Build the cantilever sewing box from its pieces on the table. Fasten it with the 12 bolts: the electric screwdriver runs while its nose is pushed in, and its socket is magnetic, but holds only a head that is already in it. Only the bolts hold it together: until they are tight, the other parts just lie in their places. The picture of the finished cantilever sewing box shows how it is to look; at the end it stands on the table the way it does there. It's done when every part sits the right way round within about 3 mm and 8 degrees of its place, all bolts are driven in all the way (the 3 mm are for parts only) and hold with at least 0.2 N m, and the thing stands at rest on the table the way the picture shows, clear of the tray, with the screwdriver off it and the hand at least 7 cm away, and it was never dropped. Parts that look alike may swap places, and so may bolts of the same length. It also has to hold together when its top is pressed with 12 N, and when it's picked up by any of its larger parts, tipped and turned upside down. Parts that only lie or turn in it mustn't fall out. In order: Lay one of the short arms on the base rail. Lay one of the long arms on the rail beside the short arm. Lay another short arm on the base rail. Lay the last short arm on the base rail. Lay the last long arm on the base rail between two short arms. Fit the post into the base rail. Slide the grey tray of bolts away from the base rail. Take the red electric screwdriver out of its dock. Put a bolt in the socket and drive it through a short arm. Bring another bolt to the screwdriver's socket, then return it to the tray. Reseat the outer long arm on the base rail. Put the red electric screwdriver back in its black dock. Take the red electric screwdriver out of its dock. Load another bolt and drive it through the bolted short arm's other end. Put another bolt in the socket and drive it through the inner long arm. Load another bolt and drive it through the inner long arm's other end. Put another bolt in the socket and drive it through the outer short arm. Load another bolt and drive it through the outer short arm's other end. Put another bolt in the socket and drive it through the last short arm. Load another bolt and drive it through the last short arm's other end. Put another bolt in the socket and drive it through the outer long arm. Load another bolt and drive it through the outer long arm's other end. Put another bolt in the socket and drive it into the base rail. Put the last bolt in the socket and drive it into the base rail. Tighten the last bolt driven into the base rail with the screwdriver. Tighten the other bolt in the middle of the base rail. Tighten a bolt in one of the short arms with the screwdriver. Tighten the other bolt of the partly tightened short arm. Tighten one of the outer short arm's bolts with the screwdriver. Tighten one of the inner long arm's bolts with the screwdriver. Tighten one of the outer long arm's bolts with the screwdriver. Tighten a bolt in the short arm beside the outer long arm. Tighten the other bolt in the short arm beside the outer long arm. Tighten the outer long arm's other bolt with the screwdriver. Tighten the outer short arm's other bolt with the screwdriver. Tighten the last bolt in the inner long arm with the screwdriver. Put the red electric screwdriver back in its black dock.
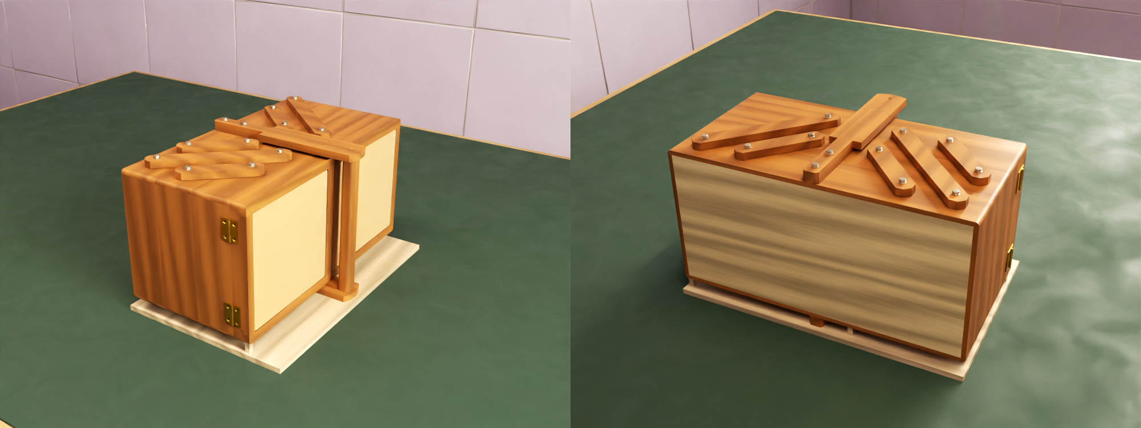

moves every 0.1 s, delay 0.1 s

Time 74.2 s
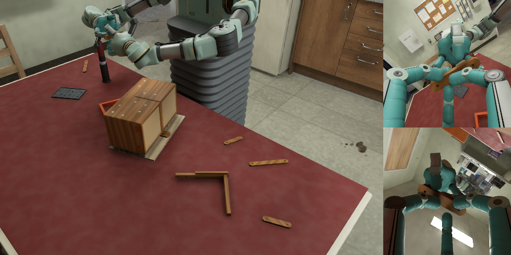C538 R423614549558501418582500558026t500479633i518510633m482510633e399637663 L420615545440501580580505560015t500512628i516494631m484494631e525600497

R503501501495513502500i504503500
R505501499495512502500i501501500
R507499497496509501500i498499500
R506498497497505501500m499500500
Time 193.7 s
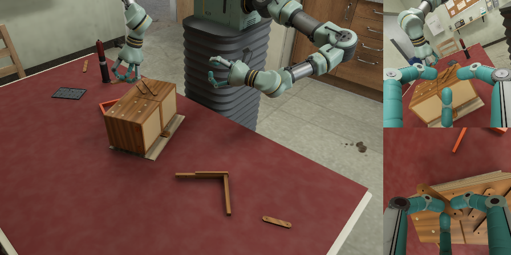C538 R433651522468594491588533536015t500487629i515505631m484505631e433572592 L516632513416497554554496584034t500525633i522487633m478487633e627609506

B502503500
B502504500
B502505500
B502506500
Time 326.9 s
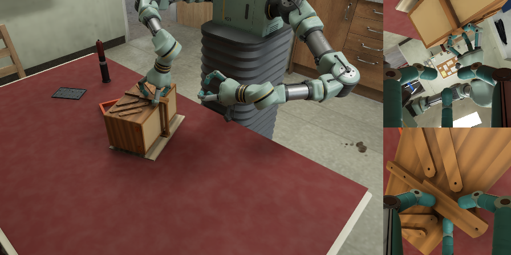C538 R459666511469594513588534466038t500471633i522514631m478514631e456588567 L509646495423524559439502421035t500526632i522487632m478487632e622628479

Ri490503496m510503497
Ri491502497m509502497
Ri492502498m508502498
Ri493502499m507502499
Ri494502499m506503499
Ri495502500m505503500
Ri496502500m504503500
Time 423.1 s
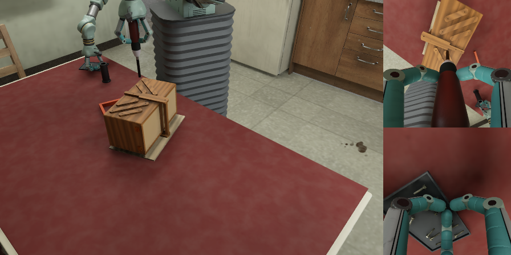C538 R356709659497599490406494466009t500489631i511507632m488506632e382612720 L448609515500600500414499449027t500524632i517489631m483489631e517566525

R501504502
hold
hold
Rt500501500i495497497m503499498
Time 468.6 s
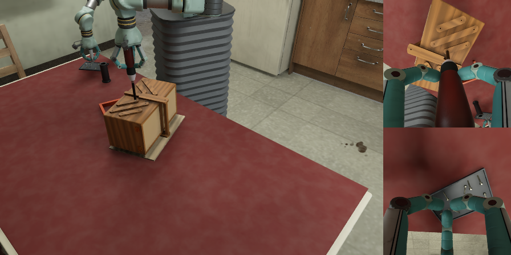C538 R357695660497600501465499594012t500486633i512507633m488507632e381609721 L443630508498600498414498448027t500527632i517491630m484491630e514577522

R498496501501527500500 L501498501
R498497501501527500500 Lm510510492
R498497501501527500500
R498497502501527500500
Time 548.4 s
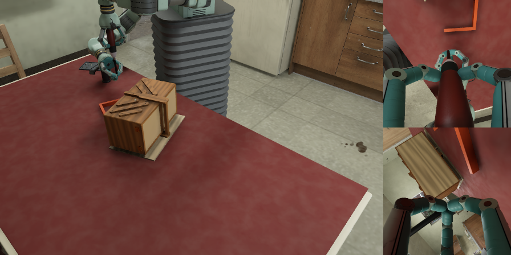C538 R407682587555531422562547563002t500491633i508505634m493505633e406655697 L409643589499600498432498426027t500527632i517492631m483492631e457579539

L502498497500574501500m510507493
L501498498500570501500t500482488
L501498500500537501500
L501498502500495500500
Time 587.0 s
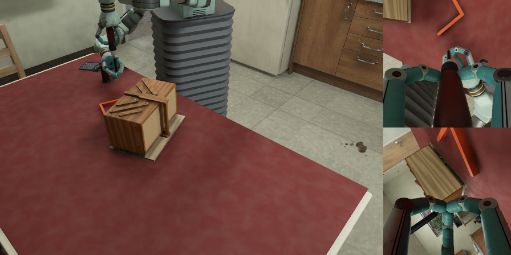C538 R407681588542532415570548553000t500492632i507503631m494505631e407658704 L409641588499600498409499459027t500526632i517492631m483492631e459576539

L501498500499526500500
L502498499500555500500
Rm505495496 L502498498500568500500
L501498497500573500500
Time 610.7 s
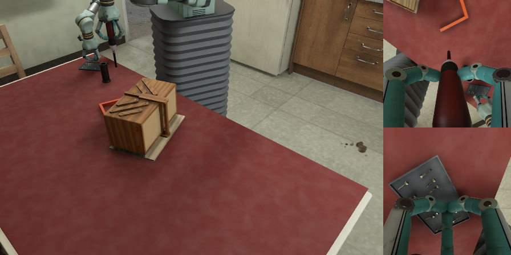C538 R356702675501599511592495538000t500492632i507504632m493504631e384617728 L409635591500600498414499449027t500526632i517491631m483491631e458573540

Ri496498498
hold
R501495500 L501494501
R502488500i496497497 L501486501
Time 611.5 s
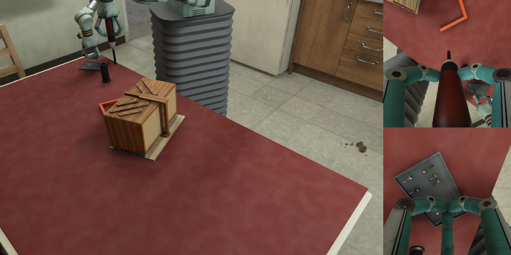C538 R357697674503600509591494540000t500492632i506504632m493504632e384615729 L409631591500600498414499449027t500526632i517491631m483491631e458570541

R526478460488485486500 L501499500
R529479457487484485500
R530480455485484485500 L501501500
R531480455484484485500
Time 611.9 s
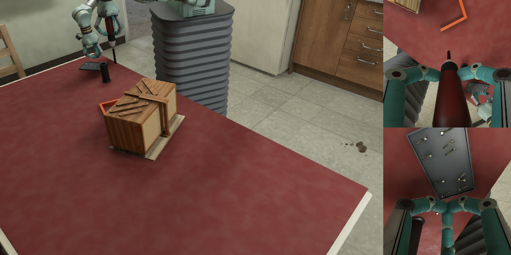C538 R365691662516599499583487554000t500492632i506504632m493504632e383614726 L409631591500600498414499449027t500526632i517491631m483491631e458570541

R531480455483485485500
R530480455482485486500
R530480455482486487500
R529480454481487488500
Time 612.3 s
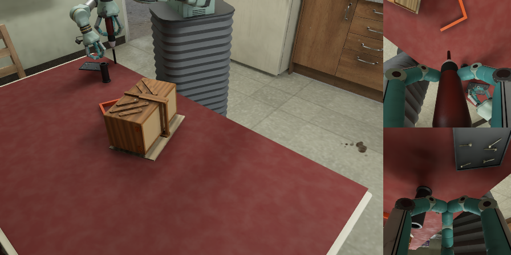C538 R374685647532594486571487569000t500492632i506504632m493504632e382615720 L409631591500600498414499449027t500526632i517491631m483491631e458570541

R529480455480487488500
R529481455479488488500
R529482455478489489500e507521478
R531485455477490490500
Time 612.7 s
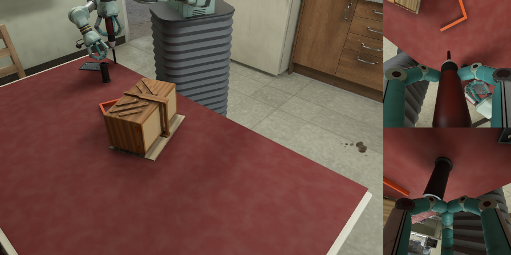C538 R382680633545585473560494580000t500492632i506504632m493504632e383618714 L409631591500600498414499449027t500526632i517491631m483491631e458570541

R531488455477491490500
R531490455476492491500
R530492454476493491500
R529494454475494492500
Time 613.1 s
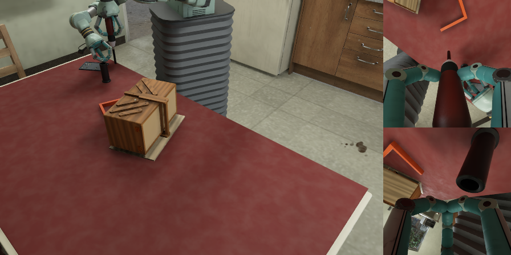C538 R392676617558570457551510586000t500492632i506504632m493504632e386628707 L409631591500600498414499449027t500526632i517491631m483491631e458570541

R529498454475495492500
R528501455474496493500
R527504455474498493500
R526504455474500494500
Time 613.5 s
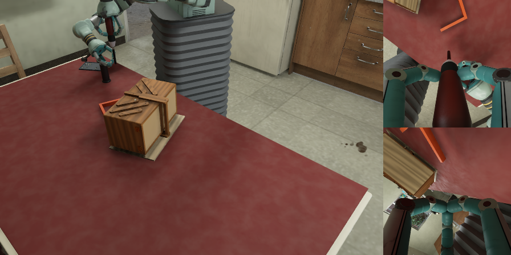C538 R399675604564555446548526584000t500492632i506504632m493504632e390634701 L409631590500600498414499449027t500526632i517491631m483491631e458570541

R524505458475501494500
R520504463478501495500
R515504472483501497500
R510501483
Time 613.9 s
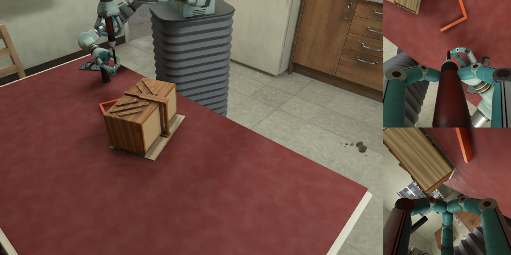C538 R406677591567536435550543575000t500492632i506504632m493504632e398644693 L409631590500600498414499449027t500526632i517491631m483491631e458570541

R506500492
R503499498498501500500
hold
hold
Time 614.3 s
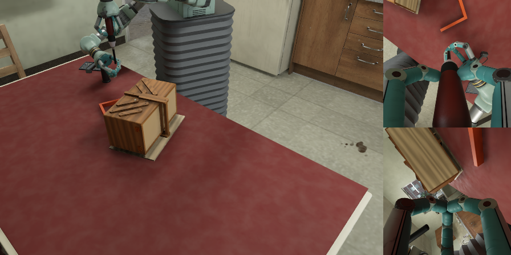C538 R407677587567531432550548572000t500492632i506504632m493504632e401646689 L409631590500600498414499449027t500526632i517491631m483491631e458570541

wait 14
R501498501
hold
hold
hold
hold
hold
hold
hold
Li480510483
hold
hold
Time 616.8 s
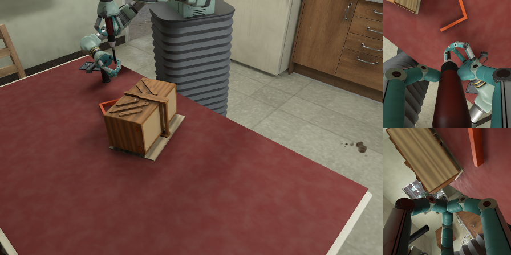C538 R407677587567531432551548572000t500492632i506504632m493504632e401647689 L409631590500600498414499449027t500526632i517491631m483491631e458570541

hold
hold
hold
hold
hold
hold
Lm517508487
hold
hold
Lt500486491
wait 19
Lm518508487
hold
L501499501500498500500i481511482
L501503499500492500500
L501507497500486500500
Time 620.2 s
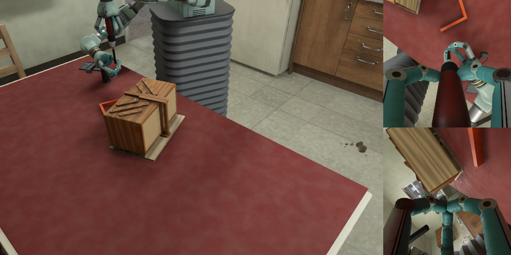C538 R407677587567531432551548572000t500492632i506504632m493504632e401647689 L409631590500600498414499449027t500525632i517491631m483491631e458570541

L500510495500482500500
L500510495500482500500
L500509497499487500500
L500507499499492500500
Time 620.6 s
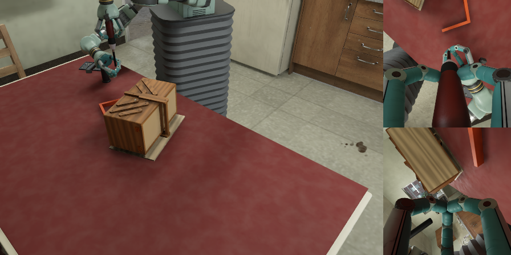C538 R407677587567531432551548572000t500492632i506504632m493504632e401647689 L409634589500600498423499436027t500525632i517491631m483491631e458572540

R501497502 L500504501
L500503502
hold
hold
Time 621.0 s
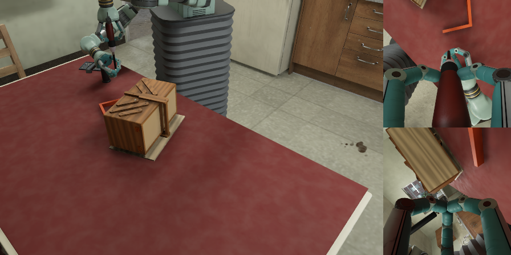C538 R407677587567531432551548572000t500492632i506504632m493504632e401647689 L409637588500600498428499431027t500525632i517491631m483491631e458574540

L501500501
L501500501500497500500
Rm504497498 L501500502500486500500
L500499502500482500500
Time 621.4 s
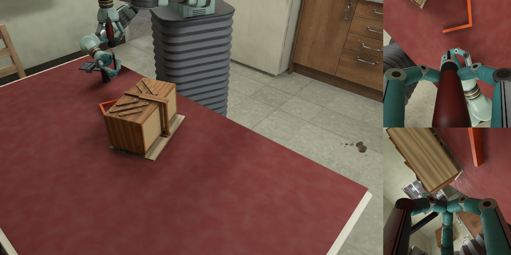C538 R407677587566531432551548572000t500492632i507504632m494504632e401647689 L409637588500600498428499431027t500525632i517491631m483491631e458574540

L501499502500494500500
L501499501500512500500t500486492i480511483
L501499501500528501500
L501499501500529501500
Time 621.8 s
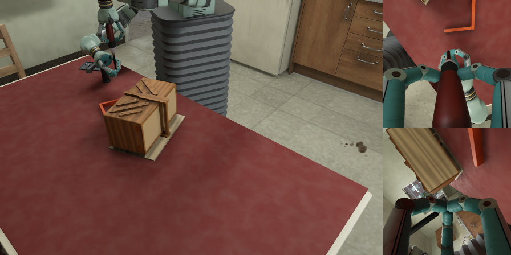C538 R407677587566531432551548572000t500492632i507504632m494504632e401647689 L409637588501600498434499425027t500525632i517491631m483491631e458575540

L500499502500512501500
L500499503500494500500
Rt500504497m503497498 L500499503500487500500
L500499503500489500500
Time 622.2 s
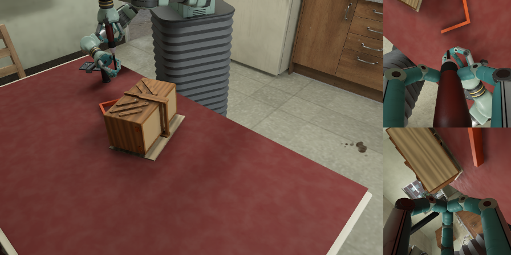C538 R407677587566531432551548572000t500492632i507504632m494504632e401647689 L409637588500600498421499439027t500525632i517491631m483491631e458574540

hold
hold
hold
Rm502497498
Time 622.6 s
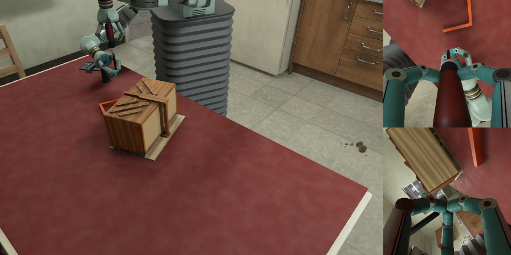C538 R407677587567531432551548572000t500492632i507504632m494504632e401647689 L408637589501600498427499431027t500525632i517491631m483491631e457575540

Ri496498497
hold
hold
hold
hold
hold
Ri496498498
hold
hold
hold
Li480510483
hold
hold
hold
hold
hold
hold
hold
Rm501497499
hold
hold
hold
hold
hold
hold
hold
hold
Ri496499498
hold
hold
hold
hold
hold
hold
hold
hold
hold
Li480510484
Lm518509486
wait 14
Ri496498498
hold
hold
R501498501499500499500i497498499
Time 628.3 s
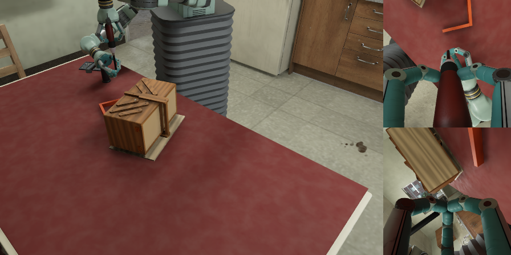C538 R407677587567531432551548572000t500492632i507504633m494504632e401647689 L409637589501600498427499431027t500525632i517491631m483491631e457575540

R501498501498500498500
R501498501496500497500
R502498501494500495500t500503497
R502498501493500493500m501498499
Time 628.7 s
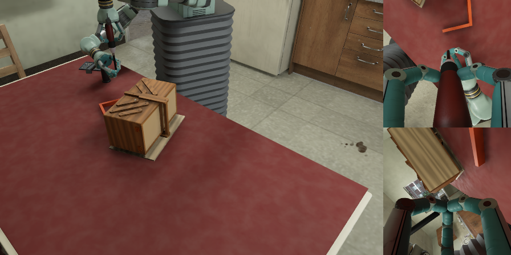C538 R407677587567529432552548571000t500492632i507504633m494504632e401647689 L408637589501600498427499431027t500525632i517491631m483491631e457575540

R502499500492500492500t500503498i497499499
R503499500492500492500m500498499
R503499500493500493500
R502499501495500494500t500502498i498499498
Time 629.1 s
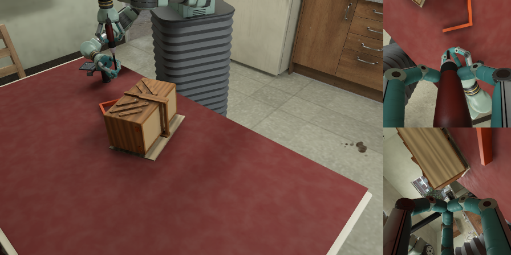C538 R408677587569518430555549567000t500492632i507504633m494505633e403649687 L409638589501600498427499431027t500525632i517491631m483491631e457575540

Rm501498499
R502498502498500498500
Ri497498497
Ri497498498
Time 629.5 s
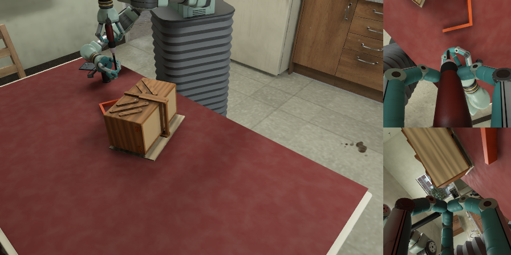C538 R408677587570512429557549565000t500492632i507504633m493505632e405650685 L409638589501600498427499431027t500525632i517491631m483491631e457575540

R501498502 Li481510484
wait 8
Ri498499499
hold
Ri497498498
hold
hold
hold
hold
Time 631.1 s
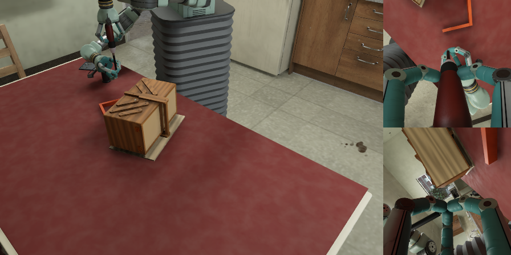C538 R408677587570512429557550565000t500492632i507504633m493504632e405650685 L409638589500600498427499431027t500525632i517491631m483491631e458575540

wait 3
Ri498499498
hold
hold
Ri498499499
L501498501499492500500e498498502
Ri497498498 L500498502499476500500
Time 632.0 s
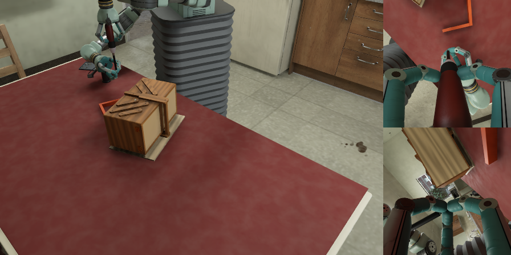C538 R408677587570512429557550565000t500492632i507504633m493504632e405650685 L409638589500600498427499431027t500525632i517491631m483491631e458575540

L500499502499459500500
L499499503500447500500
L500499502500457501500
L501499501500488501500
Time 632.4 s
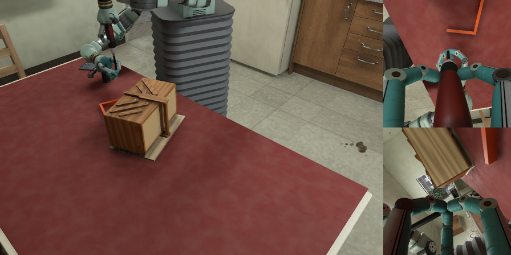C538 R408677587570512429557550565000t500492632i507504633m493504632e405650685 L408638589502600498459499409027t500525632i517491631m483491631e457576540

Ri497499498 L502499501500521500500
L502498501500545500500
L502498501499556500500
L502498501499560501500t500486491
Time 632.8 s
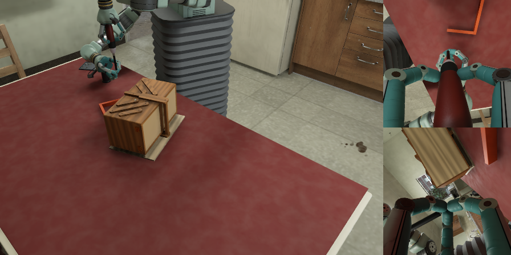C538 R408677587570512429557550565001t500492632i507504633m493505633e405650685 L409638589501600498446499416027t500525632i517491631m483491631e457576540

L502498500499561501500
Ri498499499 L502498500500561501500i481510485
Ri497498498 L502498500500545500500
L501497501500512500500
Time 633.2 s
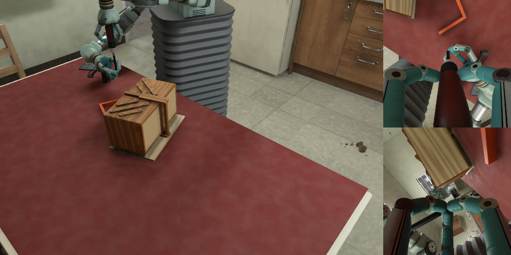C538 R408677587570512429557550565001t500492632i508504633m494505633e405650685 L409638588499600498405499469027t500525632i517491631m483491631e459573540

L500498502500479500500
L500498503500455500500
L500498503500452501500
Rm501497499 L500498502499465501500
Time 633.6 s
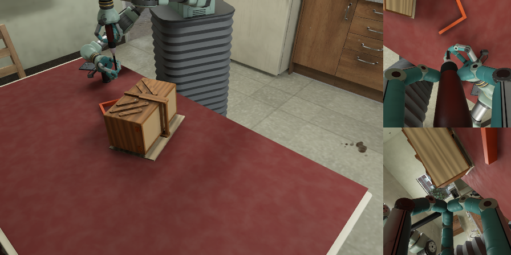C538 R408677587570512429557550565001t500492632i507504633m494505633e405650685 L409638588500600498413499450027t500525632i517491631m483491631e458573540

hold
hold
hold
L500498502500499500500
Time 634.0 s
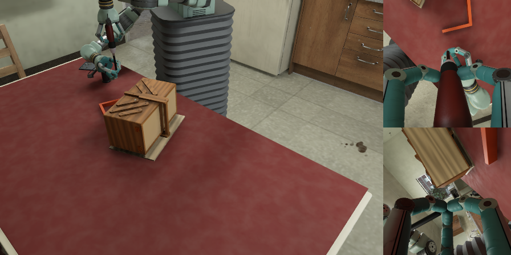C538 R408677587570512429557550565001t500491632i507504633m493504633e405650685 L409638589500600498427499431027t500525632i517491631m483491631e458575540

hold
Ri498499499
hold
hold
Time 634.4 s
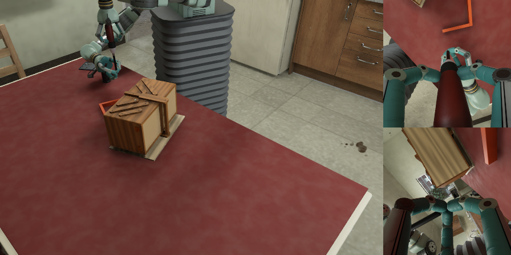C538 R408677587570512429557550565001t500491632i508504633m494504633e405650685 L408638589501600498428499431027t500525632i517491631m483491631e457575540

hold
hold
hold
hold
hold
hold
hold
hold
hold
hold
hold
hold
hold
hold
hold
hold
Lm518509485
hold
hold
hold
hold
hold
hold
hold
hold
hold
hold
hold
hold
hold
hold
Li481509485
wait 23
L501496502
L501495502
L501492502
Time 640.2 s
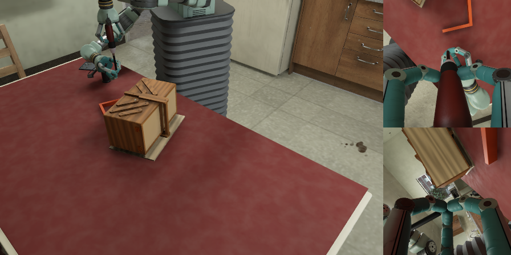C538 R408677587570512429557550565001t500491632i507504633m493504633e405650685 L408638589501600498428499431027t500525632i517491631m483491631e457575540

L501489502
L501485502
L501483502
R501499502 L501482502
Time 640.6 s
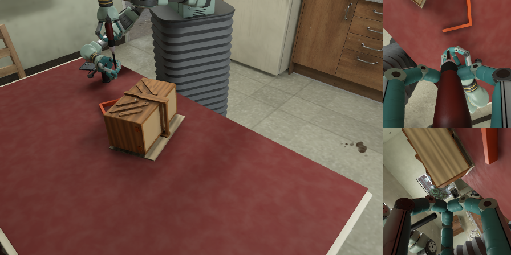C538 R408677587570512429557550565001t500491632i507504633m493504633e405650685 L409635589500600498427499431027t500525632i517491631m483491631e458573540

L501484502
L501488501
hold
hold
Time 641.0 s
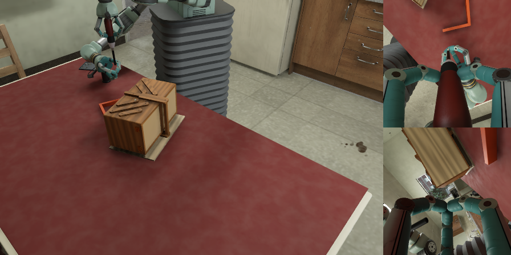C538 R408677587570512429557550565001t500491632i507504633m493504633e405650685 L409631589500600498427499431027t500525632i517491631m483491631e458571541

hold
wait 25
Li482510486
hold
hold
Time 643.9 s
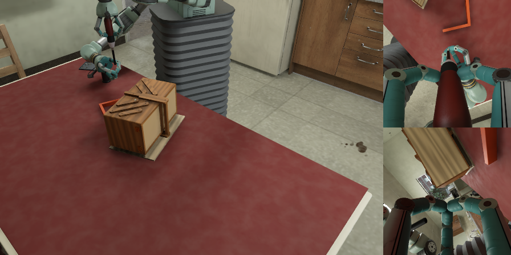C538 R408677587570512429557550565001t500491632i507504633m493504633e405650685 L409631589500600498427499431027t500525632i517491631m483491631e458571541

hold
hold
Li481509485
hold
hold
hold
hold
hold
hold
Rm501498499
hold
hold
hold
hold
hold
hold
hold
hold
hold
hold
hold
hold
hold
hold
hold
hold
hold
hold
hold
hold
hold
Lm518510485
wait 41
Li482510485
hold
hold
hold
hold
hold
hold
hold
hold
hold
Ri498498499
hold
